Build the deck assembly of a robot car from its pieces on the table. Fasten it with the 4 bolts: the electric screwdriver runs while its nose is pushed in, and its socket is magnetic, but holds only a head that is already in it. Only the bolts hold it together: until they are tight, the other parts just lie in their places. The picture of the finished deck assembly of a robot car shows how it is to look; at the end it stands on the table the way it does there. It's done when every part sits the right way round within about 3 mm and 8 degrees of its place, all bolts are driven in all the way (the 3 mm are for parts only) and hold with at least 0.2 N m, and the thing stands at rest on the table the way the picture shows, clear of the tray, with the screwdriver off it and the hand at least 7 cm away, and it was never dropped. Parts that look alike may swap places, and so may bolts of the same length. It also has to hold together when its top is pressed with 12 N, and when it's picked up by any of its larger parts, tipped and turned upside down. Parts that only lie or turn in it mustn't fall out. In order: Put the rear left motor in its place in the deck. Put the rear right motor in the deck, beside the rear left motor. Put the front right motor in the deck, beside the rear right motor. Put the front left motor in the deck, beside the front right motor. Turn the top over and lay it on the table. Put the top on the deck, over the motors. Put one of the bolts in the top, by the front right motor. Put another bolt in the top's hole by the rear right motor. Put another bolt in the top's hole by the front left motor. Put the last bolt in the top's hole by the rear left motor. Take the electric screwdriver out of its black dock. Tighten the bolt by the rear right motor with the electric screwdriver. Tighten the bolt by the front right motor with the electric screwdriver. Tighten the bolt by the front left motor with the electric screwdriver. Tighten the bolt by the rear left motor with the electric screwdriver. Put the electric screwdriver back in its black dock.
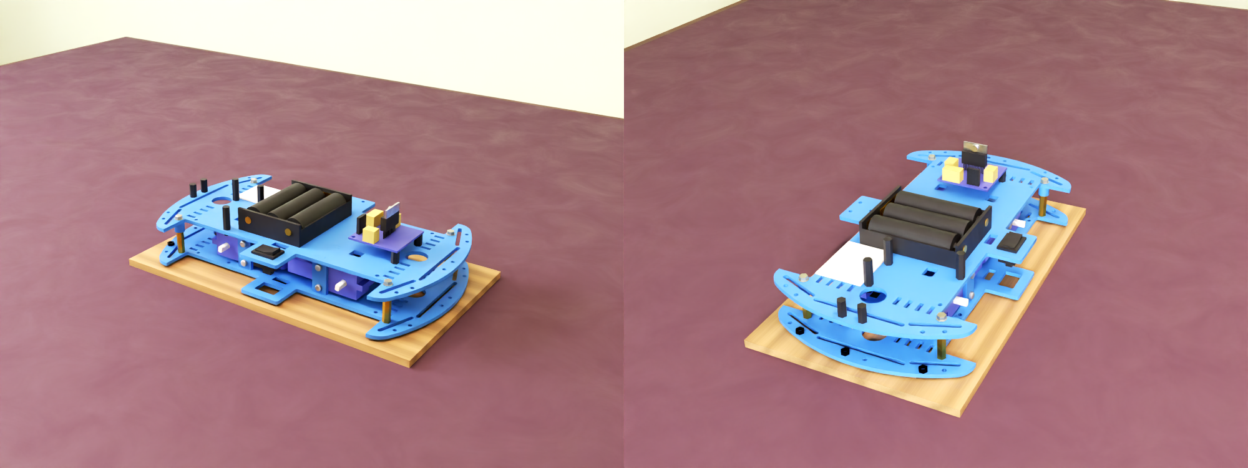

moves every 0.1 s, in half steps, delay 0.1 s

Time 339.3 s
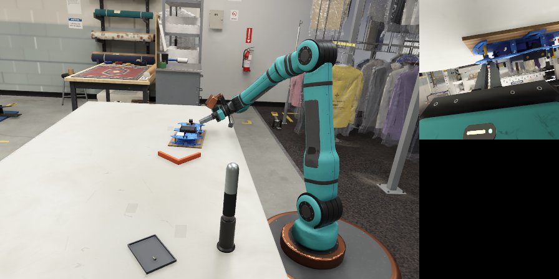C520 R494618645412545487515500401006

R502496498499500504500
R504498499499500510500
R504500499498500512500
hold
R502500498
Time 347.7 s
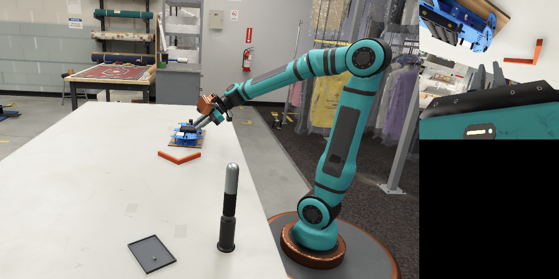C520 R490606584426566492547543423018

R493494360525478485504
R493494360525478486500
R495494360523478488500
R494494359522476488500
R495496360520476486500
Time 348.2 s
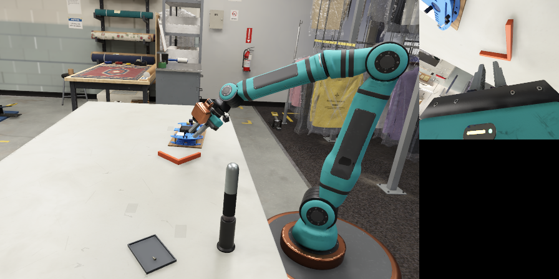C520 R488605556434575495562550440018

R492498361519476486500
R492498361519476485500
R491500359520476486500
R492500359519476486500
R493500360519474485500
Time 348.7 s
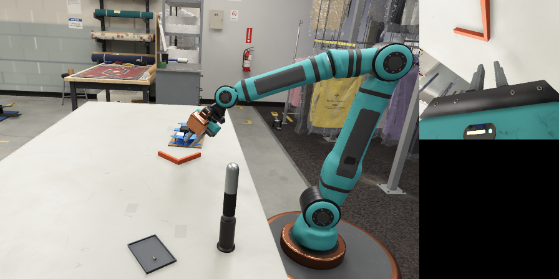C520 R486605528442581496575551458022

R492502359517474485503
R491502360517474484500
R491504361515474484500
R492504361516474483500
R491506360515474484500
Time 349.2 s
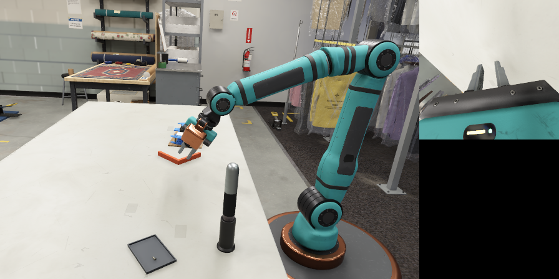C520 R484606500451587499585548479025

R492506361515474483500
R493506362514472482504
R495506360514472483500
R496508360513472481500
R495508360512472482500
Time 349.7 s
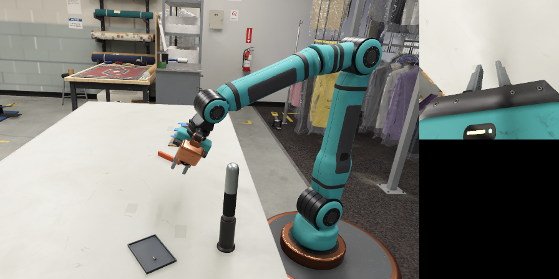C520 R482607472461592501592539500029

R493510359511470481500
R493510361512470481500
R494512360511470481503
R494514362510470480500
R494516363509468480500
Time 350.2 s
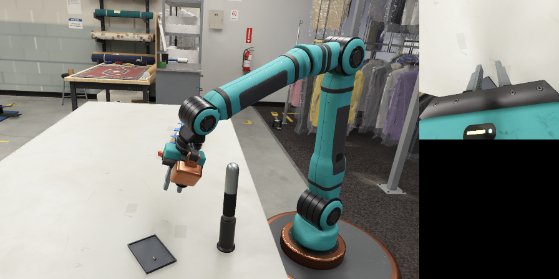C520 R481609444472596503594526522032

R493520363510466480500
R493524363509466480500
R495528365509466478500
R495534373508466477500
R497540391505468480500
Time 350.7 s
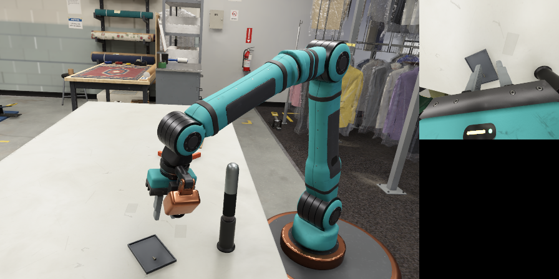C520 R479614416485599506589511545032

R497542416503474483500
R500540443
R499534466499492494500
R498526482
R499518492
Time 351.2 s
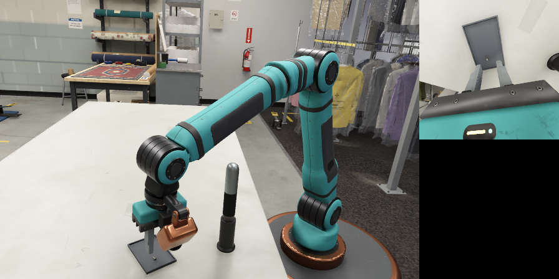C520 R479622399494600507581500559032

hold
R502502501500500500500
hold
hold
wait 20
R500500503500498500485
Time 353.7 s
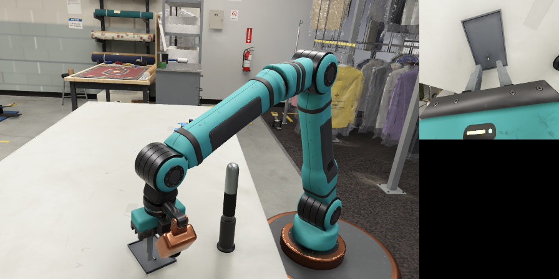C520 R478625398495600507581500559032

R499508504500496500500
R500514507500496500484
R500518507500496500500
R500518507
R499518504
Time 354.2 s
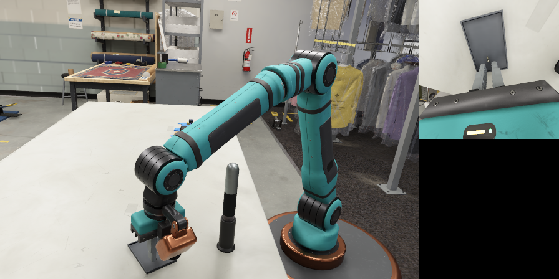C520 R478627398495600507579500561013

R500516503
R502512501
R502506501
hold
hold
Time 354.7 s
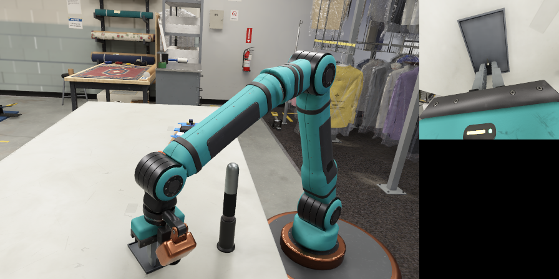C520 R478630399495600507579500561013

R500498503500500500487
hold
hold
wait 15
R503492502
R502480504
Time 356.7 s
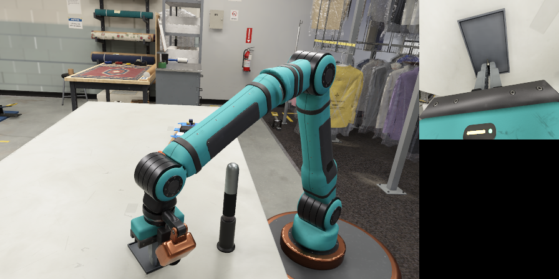C520 R478630399495600507579500561006

R501462511499502502500
R500442526495506504500
R500428546492512507500
R499422574488516509500
R498424598486520509500
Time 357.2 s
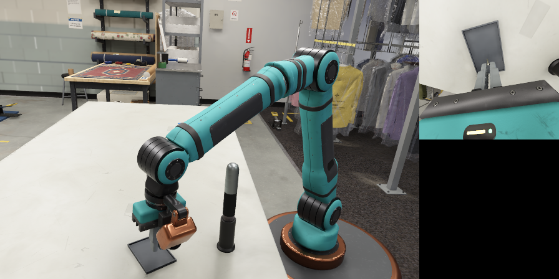C520 R478622403493600505582503558006

R498432615485522511500
R497444625483524511500
R496454631484524511500
R496462635483524509500
R496468639485524508500
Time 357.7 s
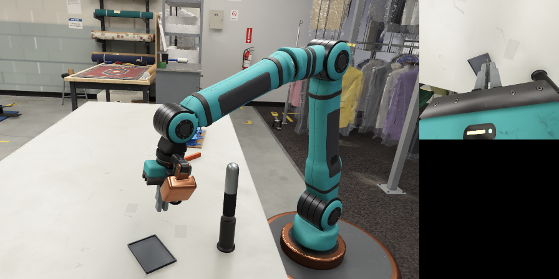C520 R477610426486599495589515544006

R496472640485522508500
R495476639485522509500
R495478640484520509500
R495482640485520507500
R496486639486520506500
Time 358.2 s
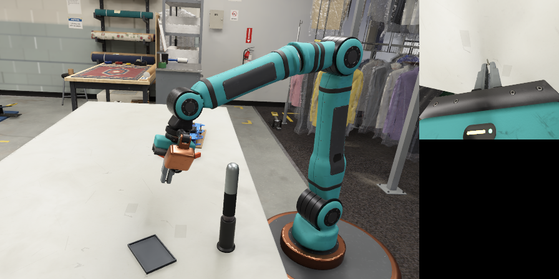C520 R476605454479597486593524527006

R495488638486520506500
R496488637484520506500
R496488636485520505500
R496488637485520505500
R497492639485518504500
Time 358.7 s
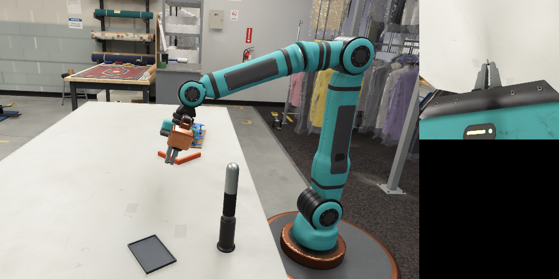C520 R474603482473594478595530511006

R498494639483518504500
R496494636484518503500
R497494636484518503500
R495496638484518502500
R496496638484518502500
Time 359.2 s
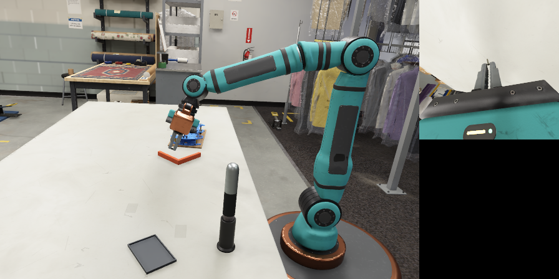C520 R473602509468590471595532496006

R496498638484518503500
R497498639484518503500
R497498639482518502500
R498498638482516501500
R497498639482516501500
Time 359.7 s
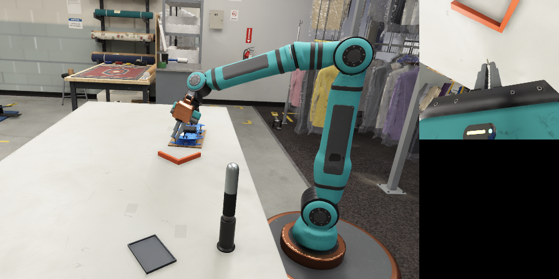C520 R472602537462585464593532480006

R497500640482516500500
R497500639482516501500
R497500640482516501500
R499500639481516500500
R499500639481516500500
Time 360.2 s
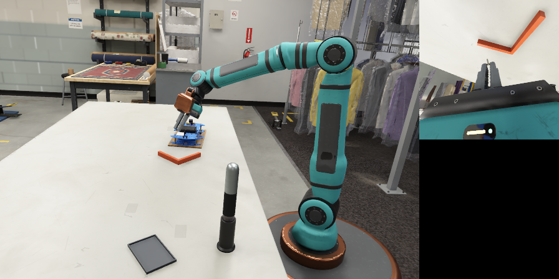C520 R472602566458580457589529466006

R498500636480516499500
R497502636480516500500
R497504636479516498500
R497506638479514499500
R497508638478514498500
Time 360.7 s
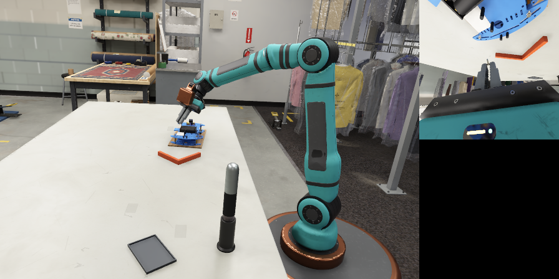C520 R471603594453573451585523453006

R498510637478514498500
R495510636477516497500
R496510635476516496500
R496512635476516497500
R499518630475514496500
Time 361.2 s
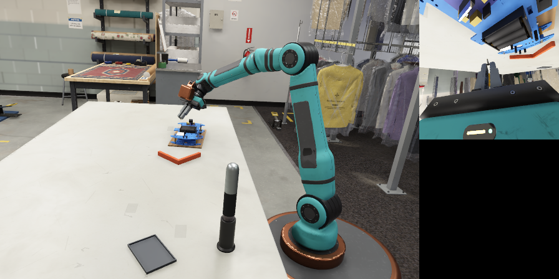C520 R470605622449566445580512441006

R499524623475514496500
R499530602478512497500
R498534577484508500500
R499532548492506499500
R500526524
